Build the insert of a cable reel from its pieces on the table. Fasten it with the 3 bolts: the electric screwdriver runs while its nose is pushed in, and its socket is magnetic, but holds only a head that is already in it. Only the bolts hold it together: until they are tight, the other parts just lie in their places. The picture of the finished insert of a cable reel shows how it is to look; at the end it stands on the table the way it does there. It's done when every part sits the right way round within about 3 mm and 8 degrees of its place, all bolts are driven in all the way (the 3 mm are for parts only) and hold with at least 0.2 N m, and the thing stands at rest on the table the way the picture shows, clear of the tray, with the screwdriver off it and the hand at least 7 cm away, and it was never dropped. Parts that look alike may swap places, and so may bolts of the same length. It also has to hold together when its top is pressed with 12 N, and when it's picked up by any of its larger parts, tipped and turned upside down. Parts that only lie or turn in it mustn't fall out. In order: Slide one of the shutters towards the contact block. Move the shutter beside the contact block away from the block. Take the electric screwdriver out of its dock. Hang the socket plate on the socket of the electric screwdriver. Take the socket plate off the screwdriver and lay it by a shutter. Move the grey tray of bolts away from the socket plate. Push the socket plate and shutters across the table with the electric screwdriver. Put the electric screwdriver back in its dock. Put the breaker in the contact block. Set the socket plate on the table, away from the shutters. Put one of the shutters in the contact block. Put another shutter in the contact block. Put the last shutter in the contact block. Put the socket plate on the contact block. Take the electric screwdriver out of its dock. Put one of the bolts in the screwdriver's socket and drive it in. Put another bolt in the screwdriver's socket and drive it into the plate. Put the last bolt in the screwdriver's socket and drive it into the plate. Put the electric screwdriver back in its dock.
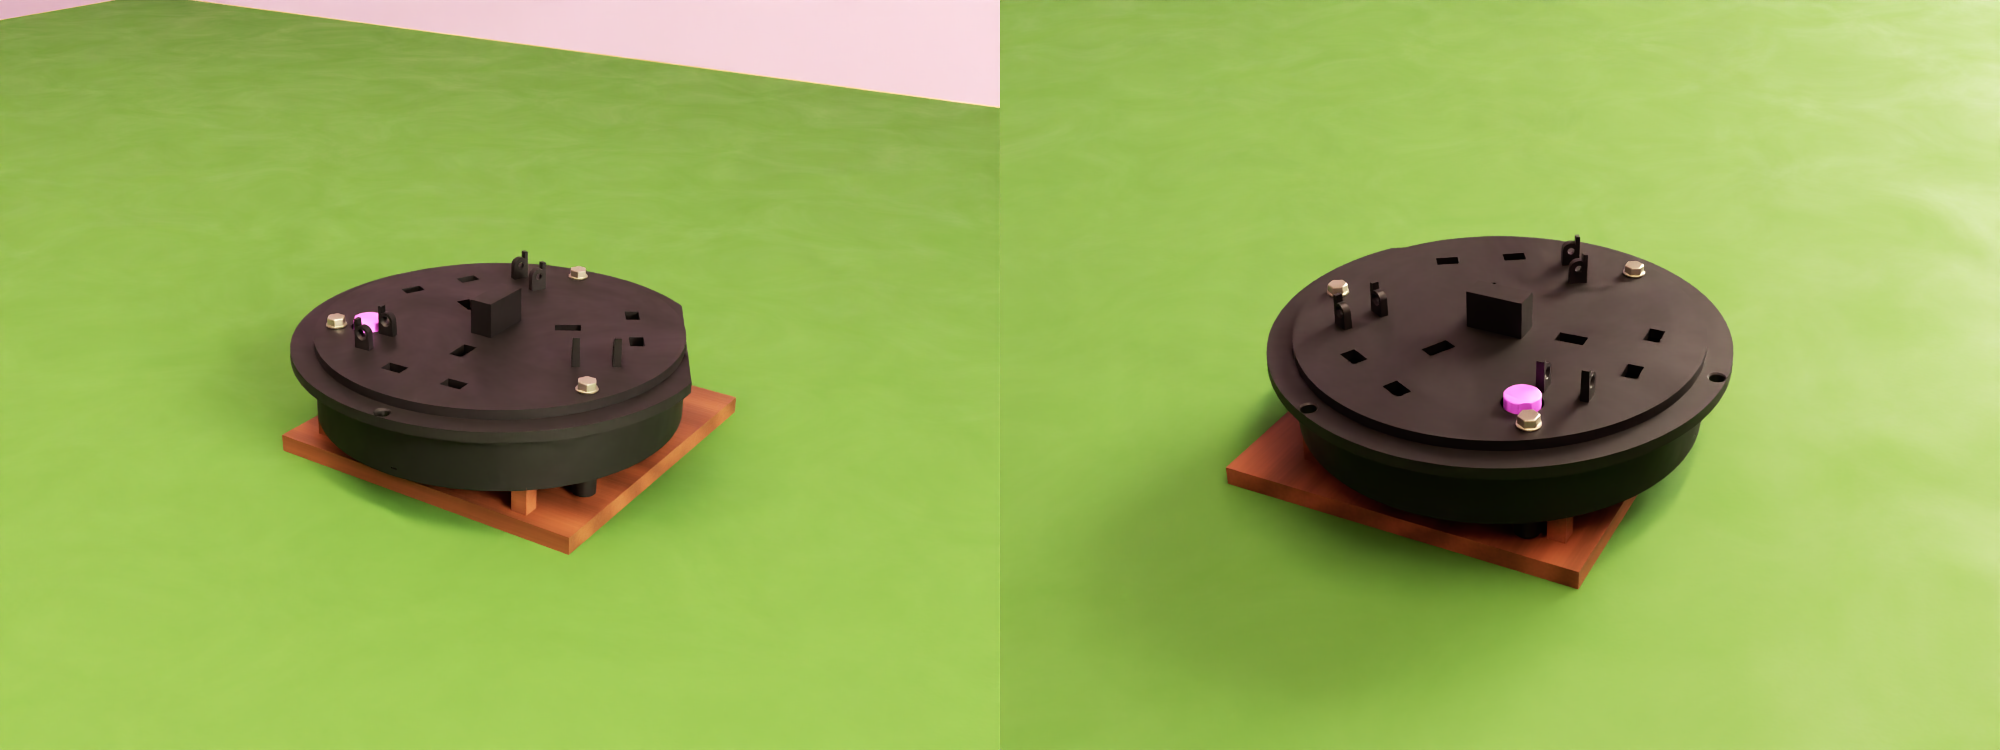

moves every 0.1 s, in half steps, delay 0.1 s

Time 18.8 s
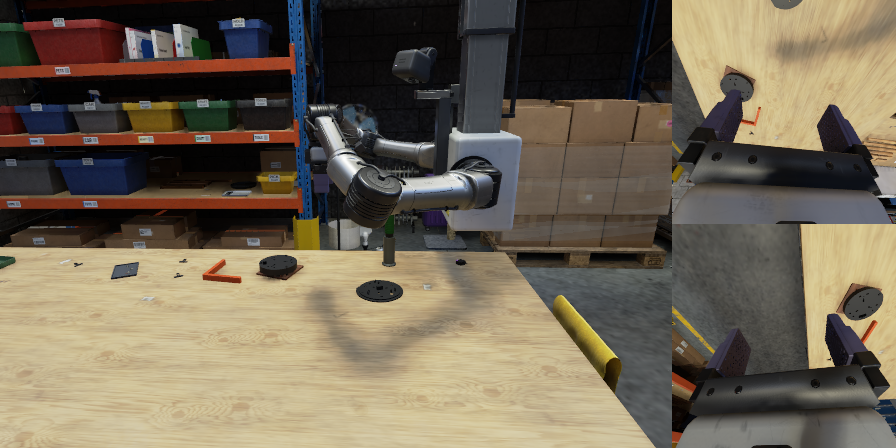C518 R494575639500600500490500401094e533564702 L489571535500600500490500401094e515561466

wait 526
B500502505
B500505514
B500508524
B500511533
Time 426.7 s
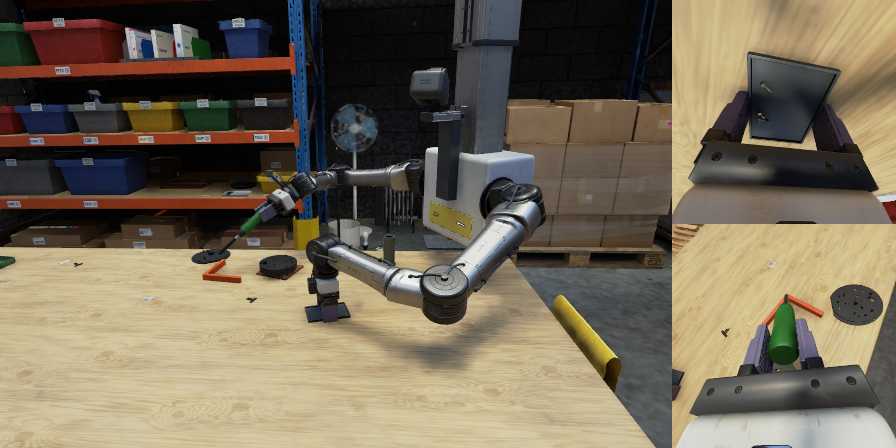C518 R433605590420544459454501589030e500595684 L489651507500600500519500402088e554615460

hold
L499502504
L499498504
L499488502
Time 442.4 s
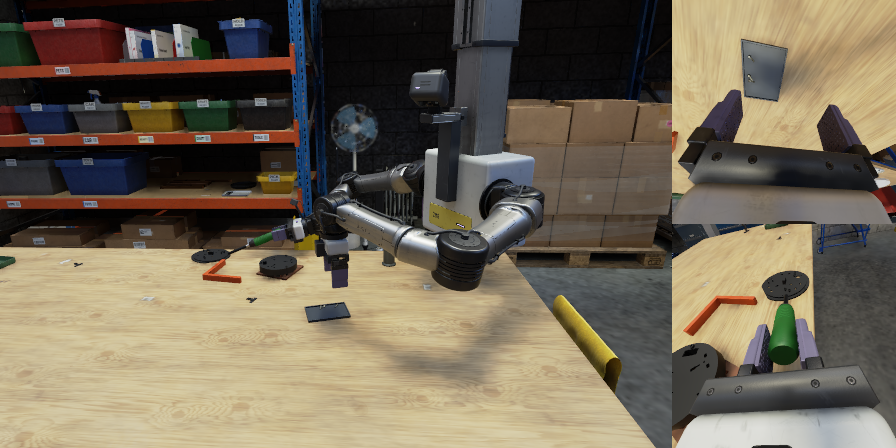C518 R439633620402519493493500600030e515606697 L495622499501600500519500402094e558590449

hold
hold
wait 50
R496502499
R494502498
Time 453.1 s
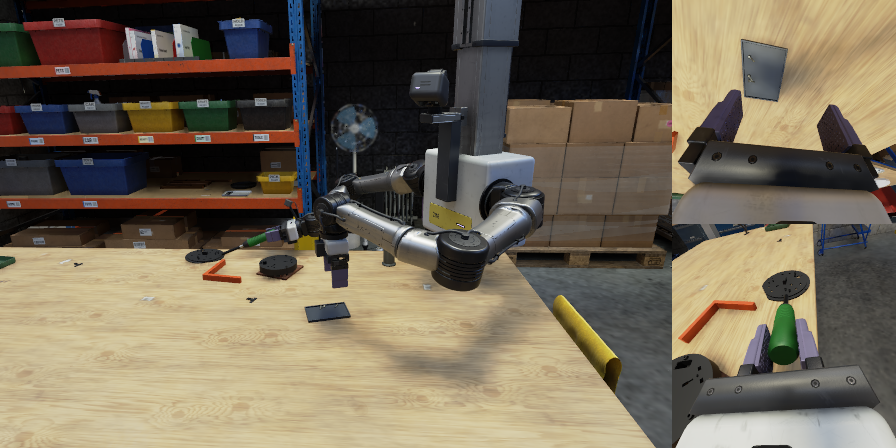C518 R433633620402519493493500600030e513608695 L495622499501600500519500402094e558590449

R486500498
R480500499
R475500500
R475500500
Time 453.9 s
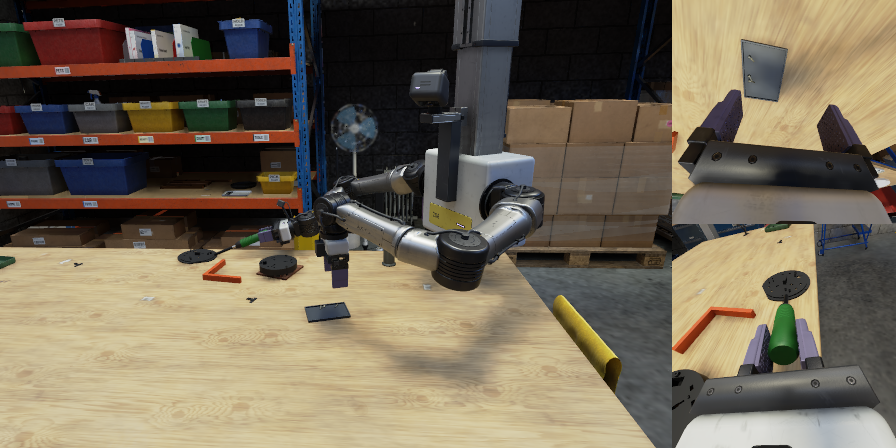C518 R425633619402519493493500600030e510609691 L495622499501600500519500402094e558590449

R486500498
R492500500
hold
hold
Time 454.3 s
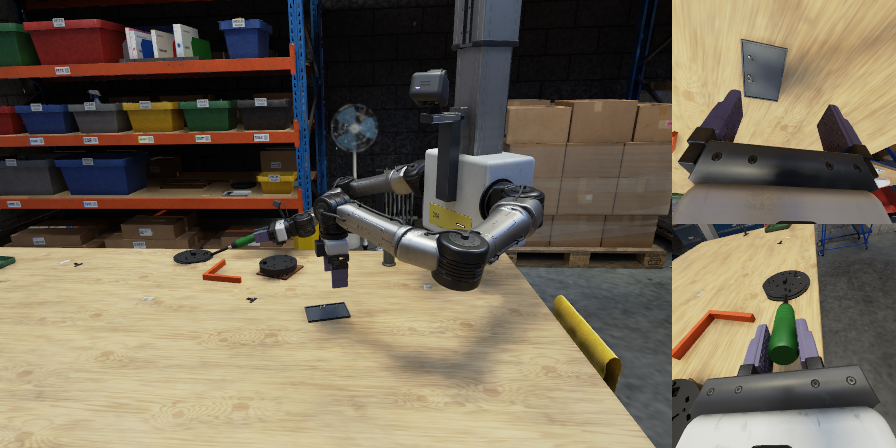C518 R423633619402519493493500600030e509609691 L495622499501600500519500402094e558590449

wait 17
R498500501
R496500501
R492500500
R484500500
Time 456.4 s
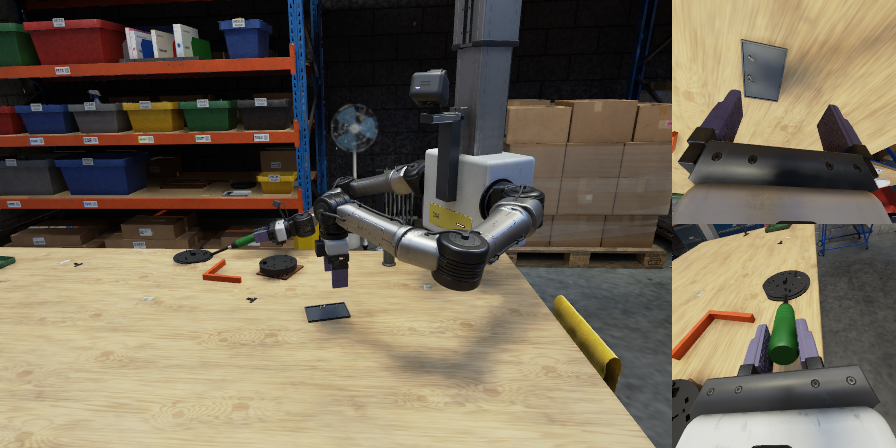C518 R422633619402519493493500600030e509609691 L495622499501600500519500402094e558590449

R478500498
R476500498
R476498498
R473500499e489494489
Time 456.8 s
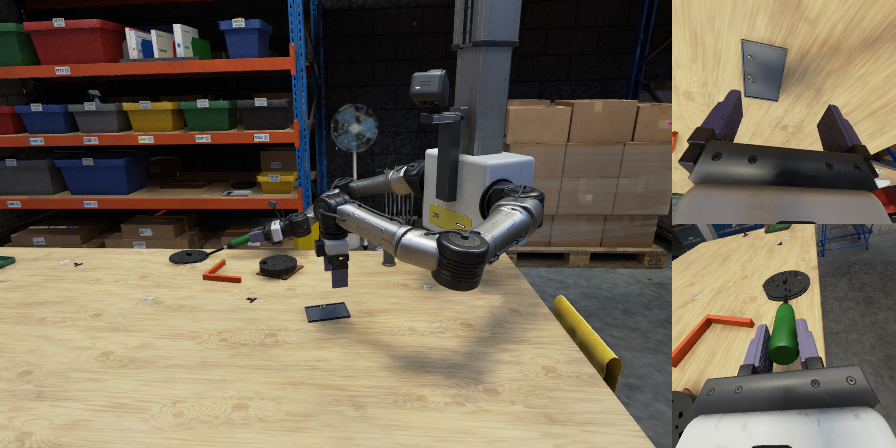C518 R417633618402519493493500600030e507610688 L495622499501600500519500402094e558590449

R473500499
R478500498
R484500500
R487500501
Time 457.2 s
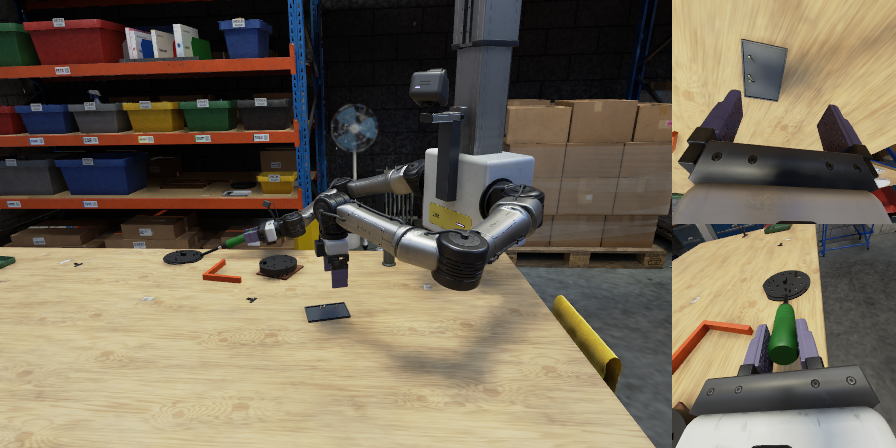C518 R413633618402519493493501600030e505610686 L495622499501600500519500402094e558589449

R490500499
R494500500
hold
hold
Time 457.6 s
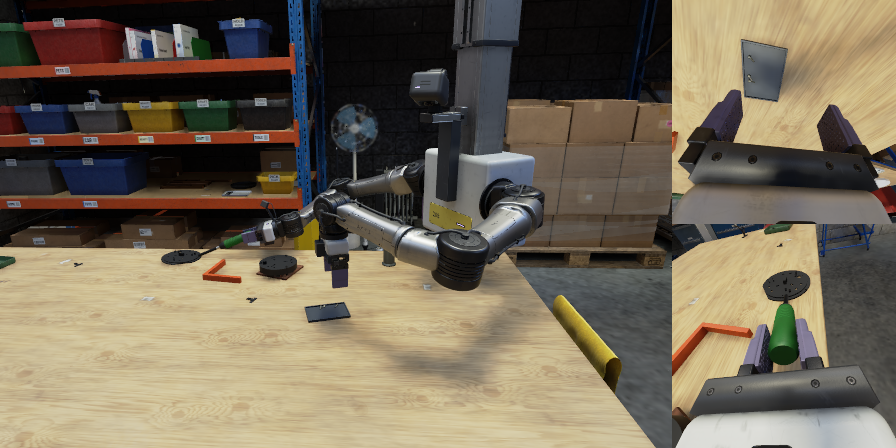C518 R412633618402519493493501600030e505610686 L495622499501600500519500402094e558589449

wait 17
R496500499
R492500498
R486500498
R482500499
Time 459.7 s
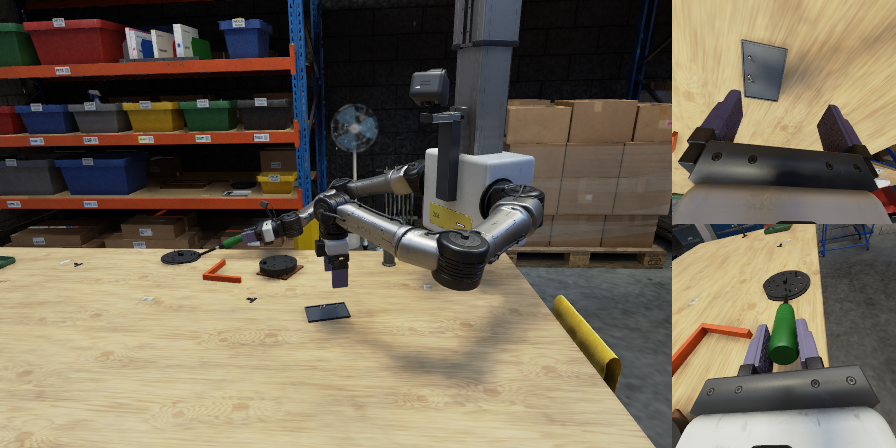C518 R410633618402519493493500600030e504610685 L495622499501600500519500402094e558589449

R477500500
R475500500
R475500500
R475500500
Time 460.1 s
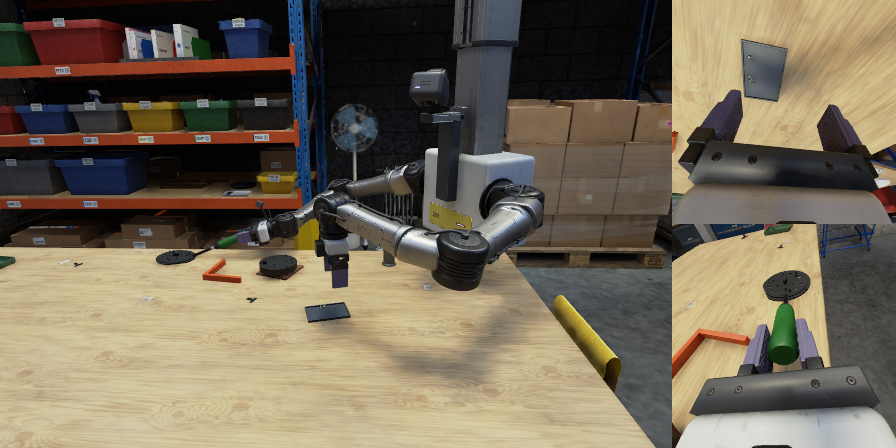C518 R406633618402519493493500600030e503611683 L495622499501600500519500402094e558589449

R476500498
R480500499
R485500500
R492500500
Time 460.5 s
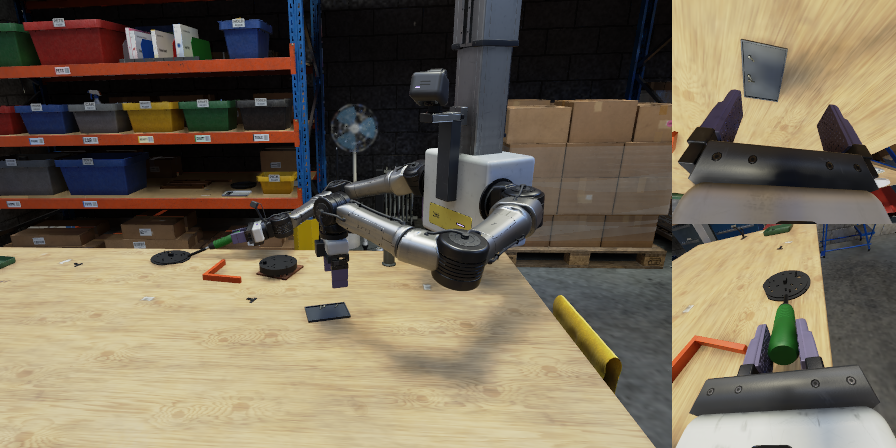C518 R402633618402519493493500600030e501611680 L495622499501600500519500402094e558589449

R494500498
hold
hold
hold
hold
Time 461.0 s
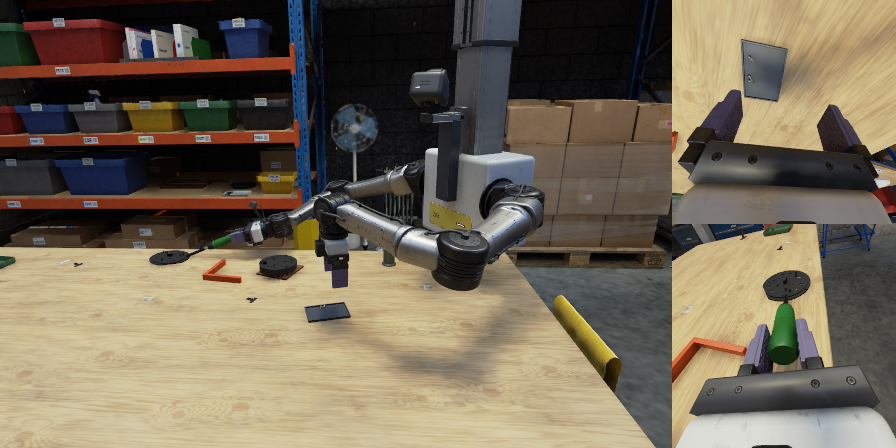C518 R401633618402519493493500600030e501611680 L495622499501600500519500402094e558589449

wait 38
R496500499
R492500500
R486500498
R480498497
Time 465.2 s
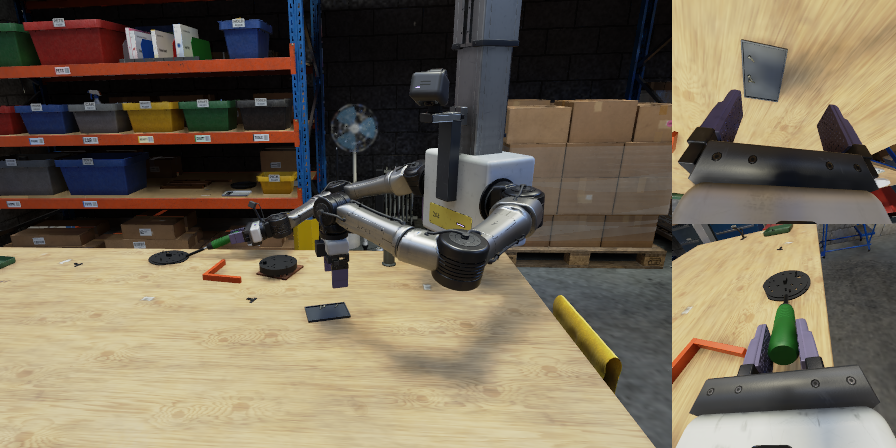C518 R400633618402519493493500600030e500611679 L495622499501600500519500402094e558589449

R476498496
R474500495
R474500497
R476500498
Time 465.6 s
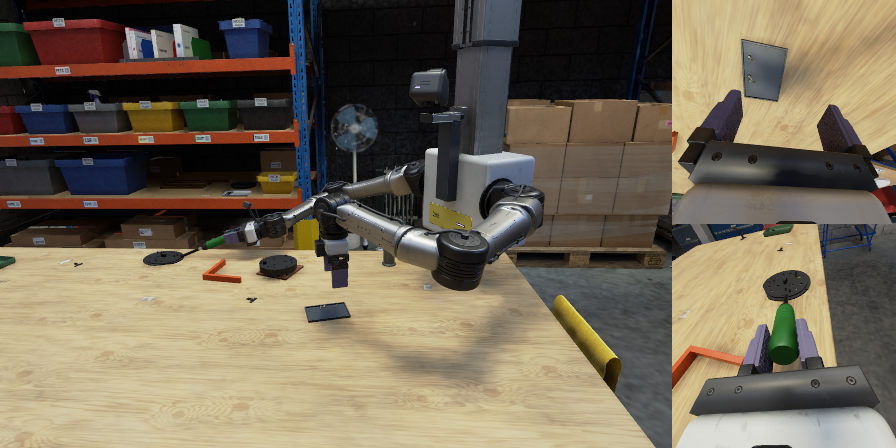C518 R395633617402519493493500600030e498612676 L495622499501600500519500402094e558589449

R476500498
R476500498
R476500498
R476500496
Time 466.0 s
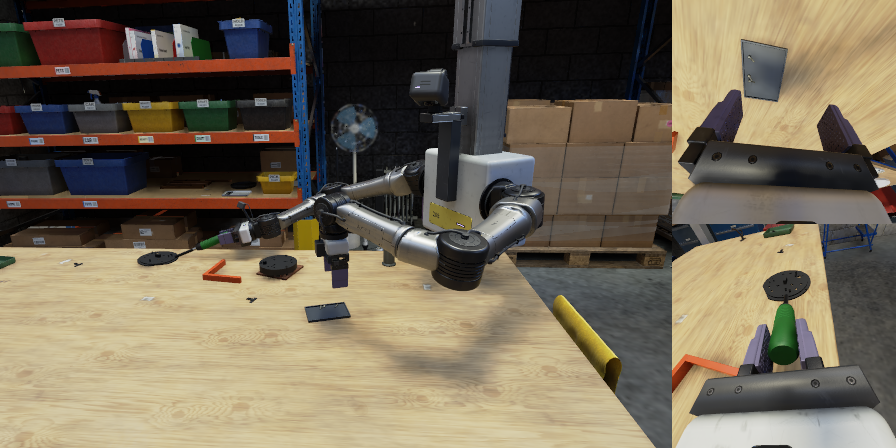C518 R390633616402519493493500600030e496612672 L495622499501600500519500402094e558589449

R476500496
R476498498
R478498498
R482498497
